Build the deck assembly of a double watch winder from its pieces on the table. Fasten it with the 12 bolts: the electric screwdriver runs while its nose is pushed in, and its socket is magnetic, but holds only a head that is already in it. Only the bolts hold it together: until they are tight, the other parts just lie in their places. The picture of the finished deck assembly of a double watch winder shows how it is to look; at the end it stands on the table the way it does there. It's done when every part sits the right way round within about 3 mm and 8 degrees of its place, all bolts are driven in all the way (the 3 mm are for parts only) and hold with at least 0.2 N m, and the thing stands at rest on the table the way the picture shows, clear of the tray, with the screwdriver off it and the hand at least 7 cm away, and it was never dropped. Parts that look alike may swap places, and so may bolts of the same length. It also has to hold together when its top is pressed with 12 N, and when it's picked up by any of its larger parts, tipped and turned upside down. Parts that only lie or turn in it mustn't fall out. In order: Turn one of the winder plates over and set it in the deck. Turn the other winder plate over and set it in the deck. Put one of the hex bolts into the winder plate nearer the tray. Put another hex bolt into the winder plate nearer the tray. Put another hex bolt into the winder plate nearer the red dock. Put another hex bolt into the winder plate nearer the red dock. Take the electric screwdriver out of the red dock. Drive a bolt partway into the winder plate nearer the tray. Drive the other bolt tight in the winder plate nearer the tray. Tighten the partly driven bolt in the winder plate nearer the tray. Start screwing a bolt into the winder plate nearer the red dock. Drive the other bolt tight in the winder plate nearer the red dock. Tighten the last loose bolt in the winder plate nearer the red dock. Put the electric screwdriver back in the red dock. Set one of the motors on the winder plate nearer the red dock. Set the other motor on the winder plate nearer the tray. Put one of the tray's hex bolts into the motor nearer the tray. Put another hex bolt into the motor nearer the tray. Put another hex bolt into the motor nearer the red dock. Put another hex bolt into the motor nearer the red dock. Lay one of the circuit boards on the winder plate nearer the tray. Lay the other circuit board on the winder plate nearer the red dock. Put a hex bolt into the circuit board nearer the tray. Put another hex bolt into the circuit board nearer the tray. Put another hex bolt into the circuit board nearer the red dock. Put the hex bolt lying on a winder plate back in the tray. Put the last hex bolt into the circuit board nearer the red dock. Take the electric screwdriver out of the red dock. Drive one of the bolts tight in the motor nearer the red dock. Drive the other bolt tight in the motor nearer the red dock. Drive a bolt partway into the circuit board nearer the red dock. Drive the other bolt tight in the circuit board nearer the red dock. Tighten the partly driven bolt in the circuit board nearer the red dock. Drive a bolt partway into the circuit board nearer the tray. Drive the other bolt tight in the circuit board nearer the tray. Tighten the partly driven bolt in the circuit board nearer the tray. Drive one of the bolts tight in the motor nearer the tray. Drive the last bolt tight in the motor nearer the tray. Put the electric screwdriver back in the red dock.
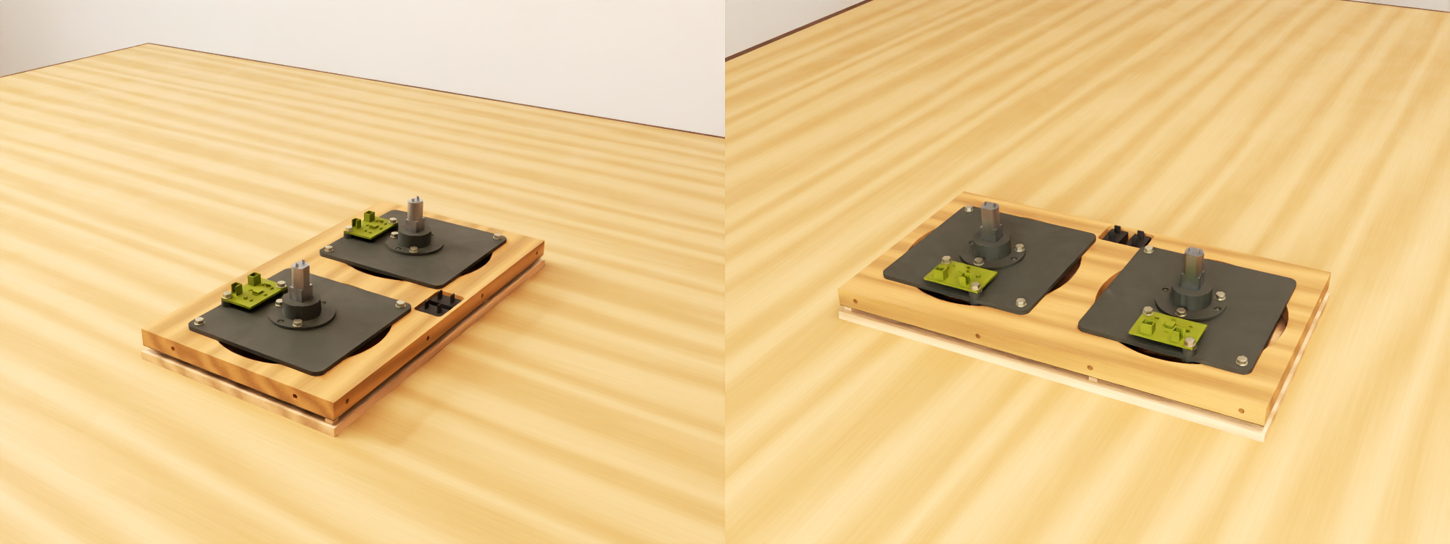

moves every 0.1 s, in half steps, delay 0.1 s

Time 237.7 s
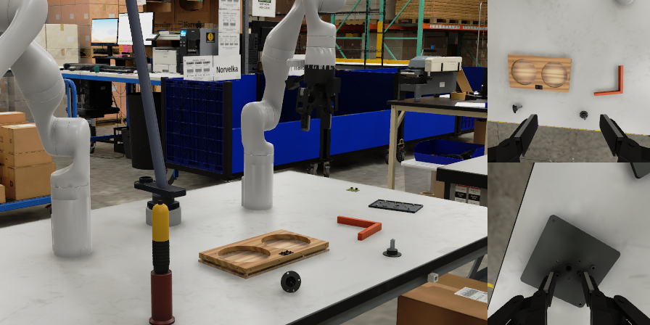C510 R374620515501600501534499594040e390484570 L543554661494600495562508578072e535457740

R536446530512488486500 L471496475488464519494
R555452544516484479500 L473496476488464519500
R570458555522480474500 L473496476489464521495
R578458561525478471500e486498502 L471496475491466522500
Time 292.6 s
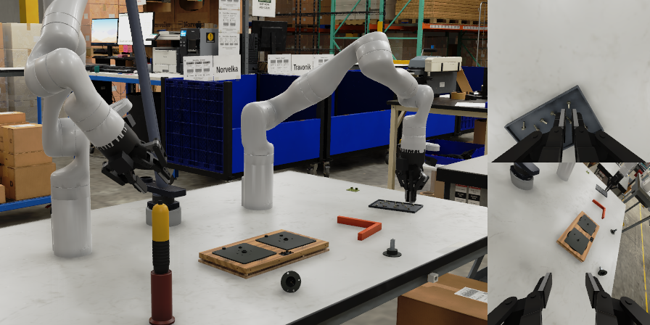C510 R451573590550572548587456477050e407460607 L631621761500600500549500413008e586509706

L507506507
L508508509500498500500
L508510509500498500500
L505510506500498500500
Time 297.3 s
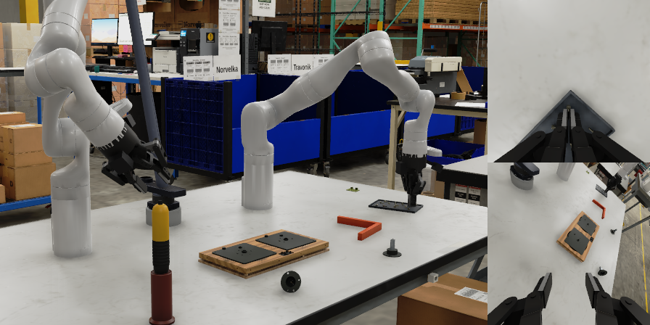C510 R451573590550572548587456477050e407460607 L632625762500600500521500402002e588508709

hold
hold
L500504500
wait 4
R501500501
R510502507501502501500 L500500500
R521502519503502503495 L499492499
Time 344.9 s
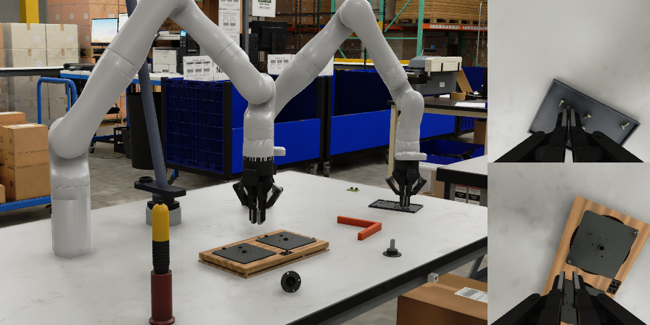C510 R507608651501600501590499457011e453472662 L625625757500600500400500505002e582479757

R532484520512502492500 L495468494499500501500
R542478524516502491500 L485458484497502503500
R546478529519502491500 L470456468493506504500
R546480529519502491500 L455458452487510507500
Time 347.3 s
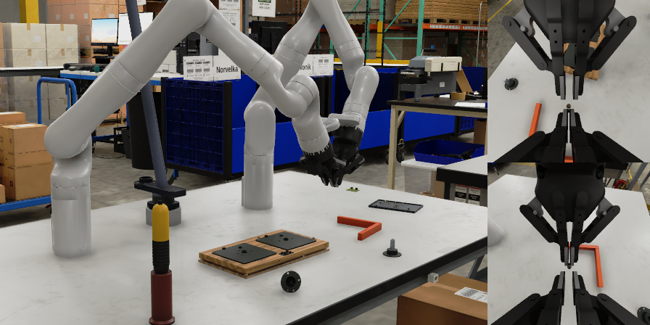C510 R555592684534574557586499450011e467482638 L561594693470581449414500551002e558463766

L500502500
hold
L500500500
hold
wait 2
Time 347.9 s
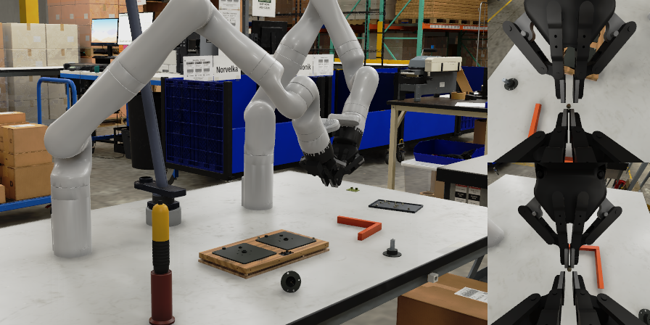C510 R556592684535574557586499449011e468483638 L561594693470581449414500551002e558463766

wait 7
R501500501501500501500
R503500503
R503504503
R501504507
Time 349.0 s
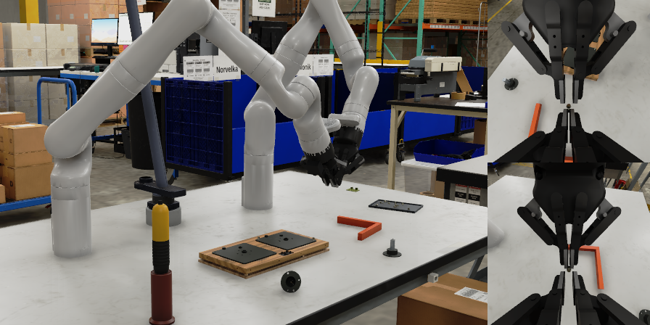C510 R556592685534574558586499449011e468483638 L561594693470581449414500551002e558463766

R501506507
hold
R503502500
hold
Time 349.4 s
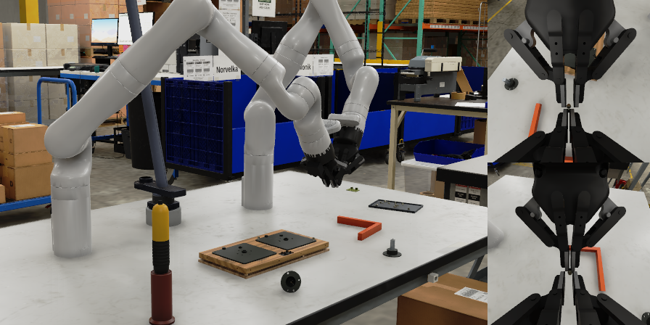C510 R556593686534574558586500449011e469484639 L561594693470581449414500551002e558463766

hold
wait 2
R500500500500502500489
hold
R499500501500500500500
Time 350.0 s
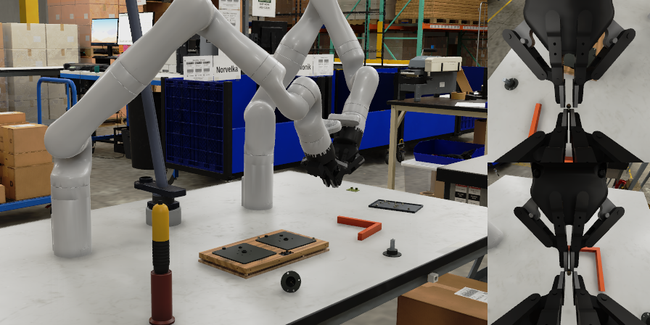C510 R557593686535574557586500449006e469483639 L561594693470581449414500551002e558463766

hold
hold
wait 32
L501500499499500499514
L501500499499500499503
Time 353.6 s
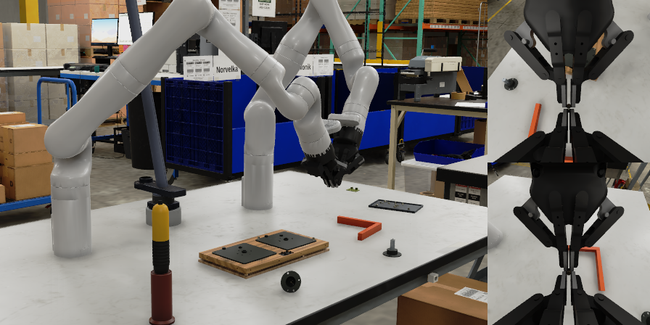C510 R557593686535574557586500449005e469484639 L561594693470581449414500551002e558463766

R500498500 L501500501
R497496497 L504498504
R495490488 L507494513
R491482481 L513488523
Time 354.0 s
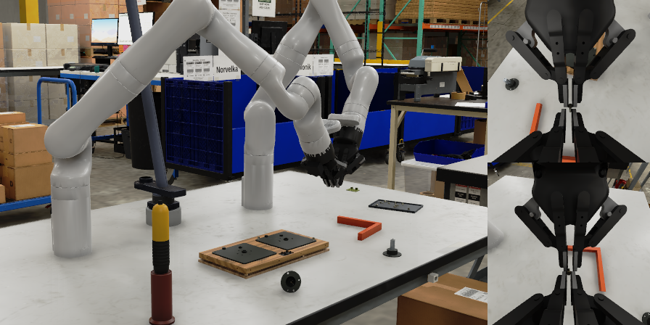C510 R556592685534574558586500449005e468483638 L562593694471581449414501551008e557463767

R484480468500506506500 L523490533503500500500
R472486455497512514500e477476513 L535494541506500497500
R461500443492520524500 L546504550509500495500
R454512436490528531500 L557514556513500493500
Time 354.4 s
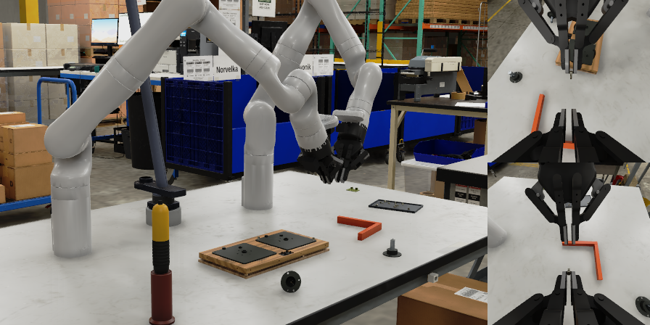C510 R551589678533577554582505443005e463478640 L567592701472582451414501550008e554462769

R452520430487534534500 L564522558517502492500
R449522427487536534500 L567522555517502489500
R447522429485538533500 L567522555517502489500
R445524423483540532500 L570524558519500491500
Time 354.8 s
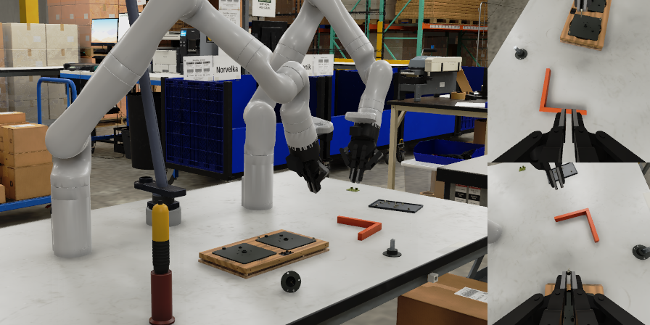C510 R540593663525588540563517424005e459475646 L581596713478589460414501551008e557463768

R442528420483542532500 L571526559519500491500
R443526419482544530500 L571526559517502489500
R445524420478546529500 L571528562517502489500
R442524420475546526500 L571530562519502488500
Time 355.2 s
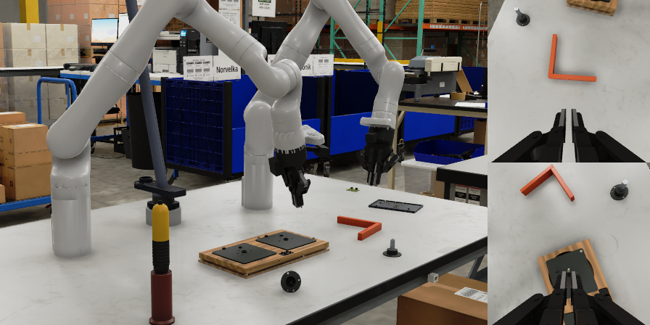C510 R528598646514596523531517407005e459475652 L597601726484594472414501552008e563466767

R439528420476546525500 L571530562520502489500
R446532427478542520500 L570526561520500489500e529516478
R455538440481534515500 L571526562519500488500
R472546464487522509500 L573528561519502488500
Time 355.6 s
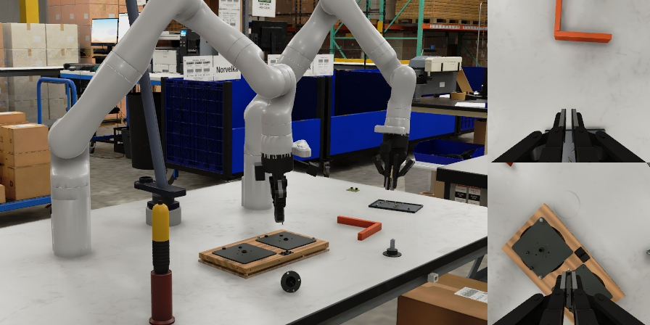C510 R516604630503600504498504400005e461477659 L612607740491598485415500552008e570470765

R486550483491512505500 L571530562517502489500
R497544494 L562534552516502491500
R501532499 L549538541514500492500
R501518499 L529544522509500495500
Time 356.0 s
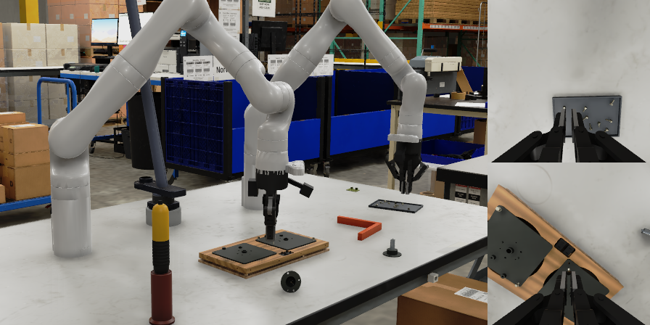C510 R514613627499600499490499401005e466482661 L626614752498600496415500553008e578476763

R500510500 L515540510504500496500
L501530501
R500502500 L499516499
hold
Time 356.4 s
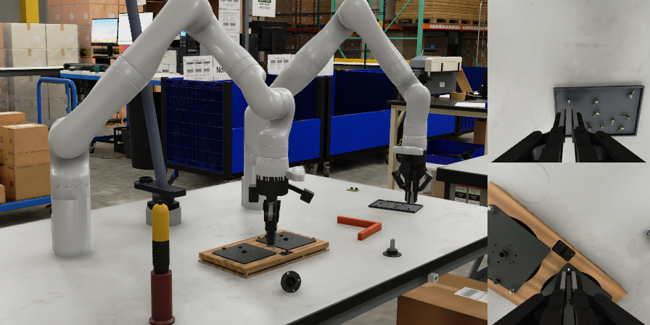C510 R514615627499600499490499401005e467483660 L629621754500600499415500553008e582479762

hold
hold
hold
hold
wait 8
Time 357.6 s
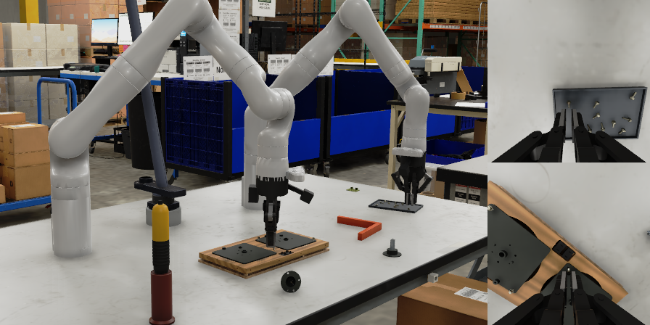C510 R514615627500600499490499401005e467483660 L629621754500600499415500553008e582479762

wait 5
R499502501 L500502500
R499504501 L500506500
R499506501 L500512500500502500500
R499506501 L499516501
L499514501
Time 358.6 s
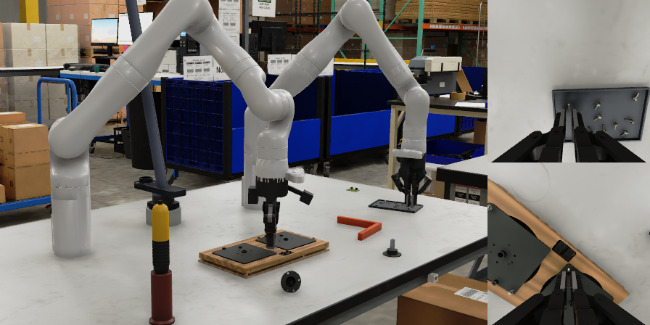C510 R514616627499600499490499401005e467483661 L629624754500600499416500554008e583480762

R499502501 L501510501
R500502500
R500504500 L500504500
hold
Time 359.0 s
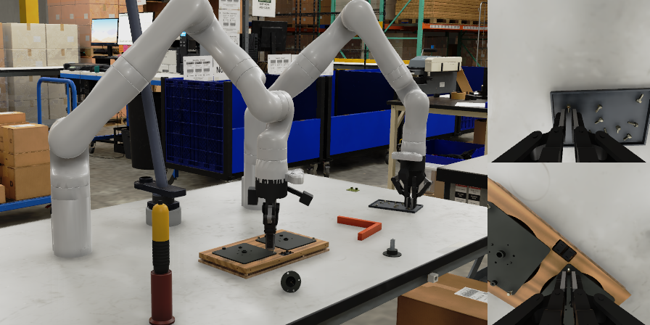C510 R514617627499600499490499401005e467483661 L629625754500600499416500554008e584481762

R500504500
hold
hold
hold
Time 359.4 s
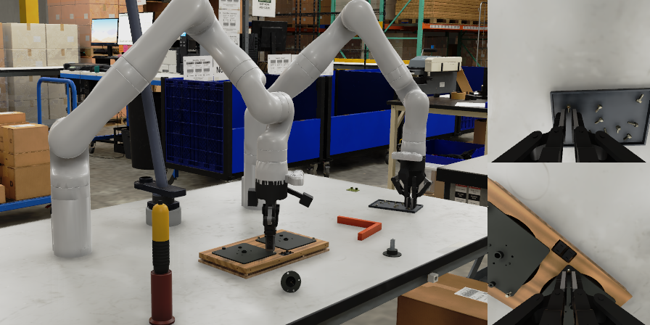C510 R514618627499600499490499401005e467484660 L629625754500600499416500554008e584481762

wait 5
R500502500 L500504500500500500495
R500504500
R499506501
L500504500500500500494
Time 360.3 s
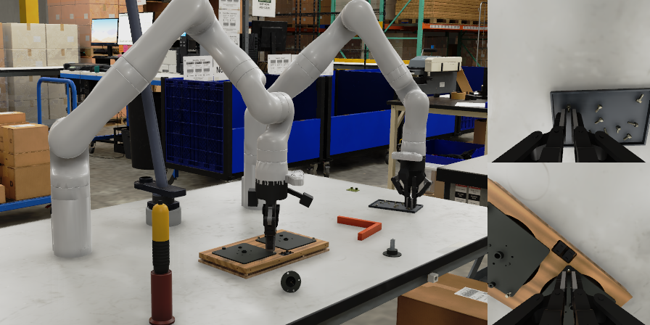C510 R514618627499600499490499401005e468484660 L629625754500600499416500554002e584481762

R500504500
hold
hold
R499506501
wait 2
R497506500
hold
R499506499
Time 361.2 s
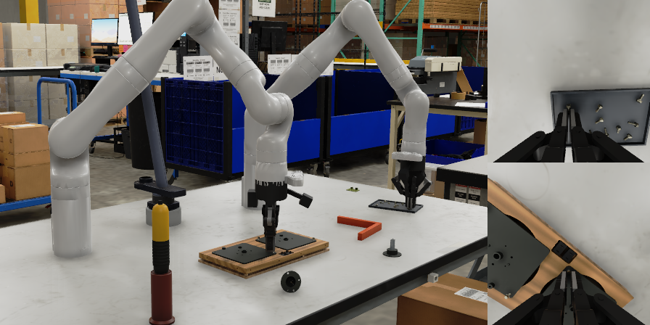C510 R514618627500600499490499401005e468484660 L629625754500600499416500554002e584481762

hold
hold
R499504499
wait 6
R501504499
hold
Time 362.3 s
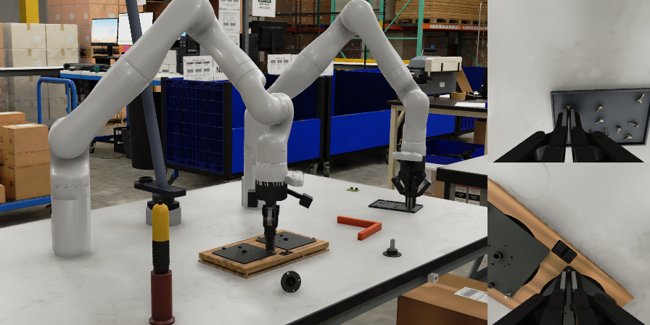C510 R514618627500600499490499401005e468484660 L629625754500600499416500554002e584481762

R499504499
R496506498
hold
hold
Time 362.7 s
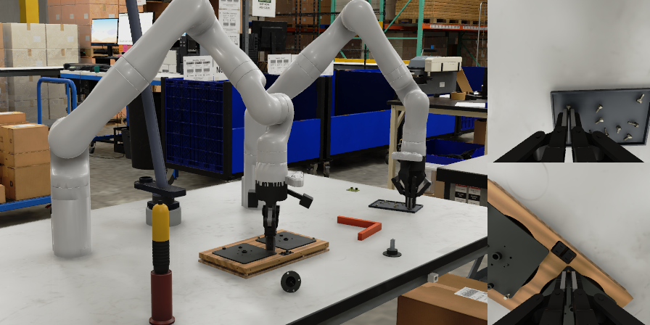C510 R514618627500600499490499401005e468484660 L629625754500600499416500554002e584481762

R499504501
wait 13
R497504500500500500514
R497504500500500500505
hold
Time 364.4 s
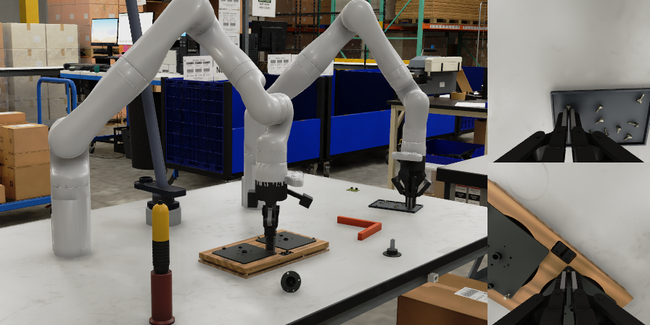C510 R514618627500600499490499401006e468484660 L629625754500600499416500554002e584481762

hold
R501498501 L500500500
R501492501 L499496501
R501480501 L497484500
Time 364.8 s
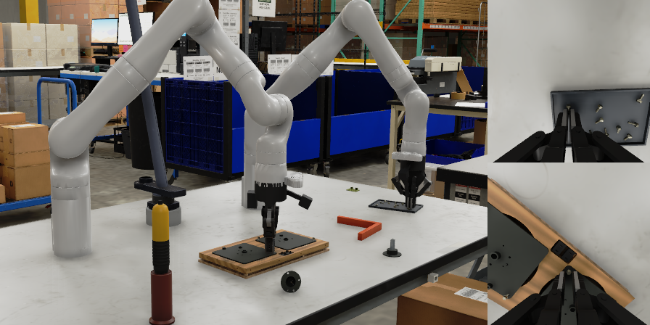C510 R513618627500600499490499401011e468484661 L629625754500600499416500554002e584481762

R501462501500498500500 L497468497499500501500
R511450512504494499500 L486458485497500503500
R519452526509486495500 L467458471493500504500e466472499
R530460538513476491500 L451460456488500505500
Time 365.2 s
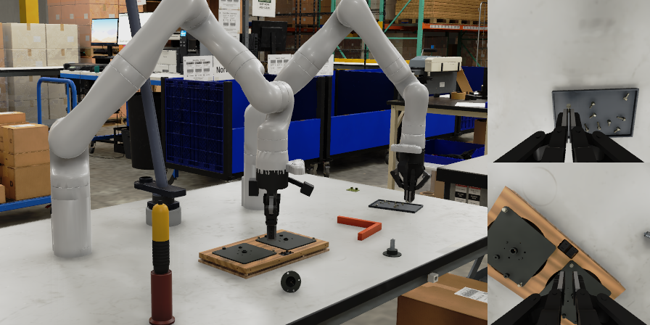C510 R515609630502600502495502400011e463479660 L626617751499600497416501554002e578476762

R541466550516468488500 L441464448486498508500
R545472557517464486500 L437468444485498511500
R543476561518462484500 L431470438484500512500
R545476560518464481500 L429470435483500511500
